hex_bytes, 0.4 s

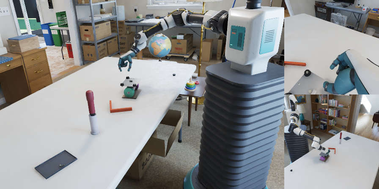R -139 515 1494, -5 84 -54, -100 0 8, 22, tips 15 21 124, 15 72 125, 6 43 75, -10 40 66, -21 39 59. Base. Camera 682, -2 43 90, 100 4 0

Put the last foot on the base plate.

8027FD7FF800800800C648008008008008008008008008008008008008008008006687FD514
